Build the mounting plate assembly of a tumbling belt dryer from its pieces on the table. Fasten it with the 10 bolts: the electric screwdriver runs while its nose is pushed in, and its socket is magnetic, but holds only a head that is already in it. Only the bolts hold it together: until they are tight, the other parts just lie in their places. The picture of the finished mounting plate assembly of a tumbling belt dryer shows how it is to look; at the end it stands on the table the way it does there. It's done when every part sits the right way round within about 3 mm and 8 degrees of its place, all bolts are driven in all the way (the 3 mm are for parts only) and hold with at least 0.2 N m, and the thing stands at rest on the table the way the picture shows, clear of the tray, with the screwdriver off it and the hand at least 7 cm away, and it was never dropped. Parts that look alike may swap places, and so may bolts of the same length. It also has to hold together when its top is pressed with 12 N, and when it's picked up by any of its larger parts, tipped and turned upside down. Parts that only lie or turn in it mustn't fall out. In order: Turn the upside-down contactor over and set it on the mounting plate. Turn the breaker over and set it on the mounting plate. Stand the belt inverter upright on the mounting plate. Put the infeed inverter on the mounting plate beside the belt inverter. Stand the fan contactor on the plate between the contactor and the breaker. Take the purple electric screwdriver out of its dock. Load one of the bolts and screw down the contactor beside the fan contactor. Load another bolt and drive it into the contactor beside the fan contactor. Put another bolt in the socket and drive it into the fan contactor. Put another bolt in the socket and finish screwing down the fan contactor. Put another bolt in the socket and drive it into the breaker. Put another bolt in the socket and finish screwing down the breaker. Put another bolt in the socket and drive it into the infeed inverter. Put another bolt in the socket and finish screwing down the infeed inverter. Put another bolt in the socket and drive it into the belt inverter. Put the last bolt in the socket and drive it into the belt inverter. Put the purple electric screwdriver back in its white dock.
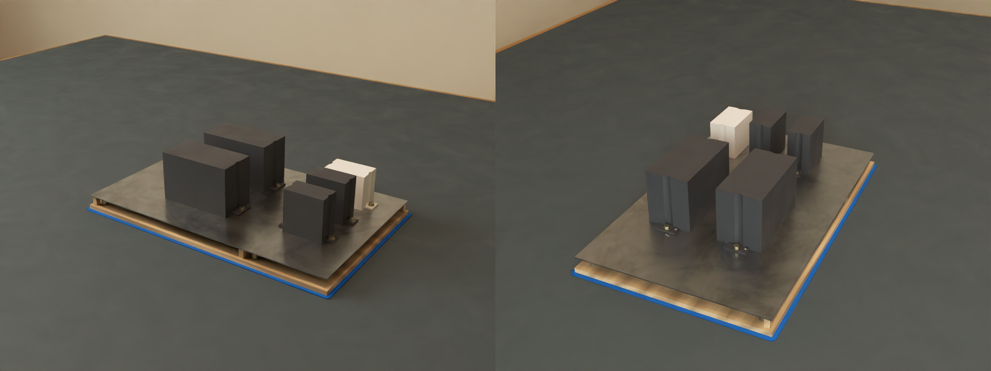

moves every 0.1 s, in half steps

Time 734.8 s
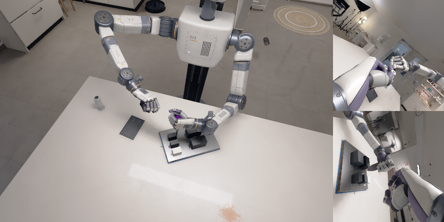C556 R486698381514579440589463472004t518534606i518561608m507543574r490540566l479539559e422639482 L509696385432494573571520568000t538434601i520464572m505465572r491470570l478469570e614726424

L500506500l500491474
Lm501494479l500490475
hold
Lt496498500
Ll500491474
Ll500490475
Ll500491474e492510508
L500506500i500493481m500494479l500490475
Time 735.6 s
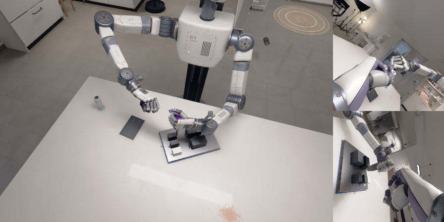C556 R486698381514579440589463472004t518534606i518561608m507543574r490540566l479539559e422640482 L509696385432495573570520568000t538435601i520464572m506465572r491470570l478469570e613727424

R498504500502504500500 Ll500491474
R496508502502510498500 Ll500490475
R490516506504522494500 L500506498
R484524510508532492500
R480530512510542490500 Ll500491474
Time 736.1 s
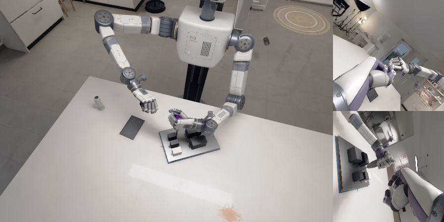C556 R483702382507581442581461456004t518534606i518561608m507543574r490540566l479539559e422639484 L509696385432495573571521568000t538435601i519464572m506465572r491470570l478469570e612727424

R478536514512548490500 Ll500490475
R476540516512552488500 L502506498l500491474
R474540518512554488500 Li501493481l500490475
R474540518512554488500e494524504
R474540518512554488500e494538502 L500506498
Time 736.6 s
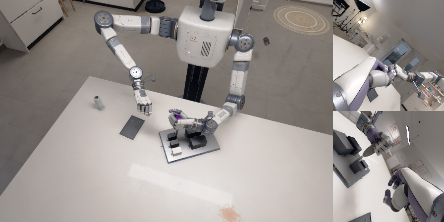C556 R476712387491587451548461421004t518534606i518561608m507543574r490540566l479539559e421641486 L509697385432495573571521568000t538435601i520464572m506465572r491470570l478469570e613728425

R474540518514556488500e494548500 Ll500491474
R474540516514554488500e496550494 L500506498l500490475e500500504
R476540514512554488500 Ll500491474
R476540516512554488500 Lm499494479l500490475
R476542516512554488500 Ll500491474
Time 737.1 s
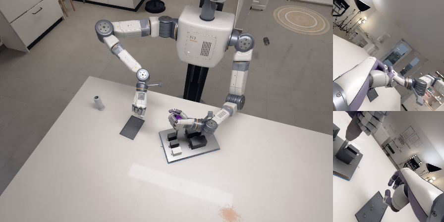C556 R470723393482593469501469405004t518534606i518561608m507543574r490540566l479539559e421652483 L509697385432495573571521568000t538435601i520464572m505465572r491470570l478469570e612727425

R474540512512554488500 L500506498t497497499l500490475
R472542512514554488500
R472542514514554488500
R472542516514554488500
R470542514512554488500 Lm500494479
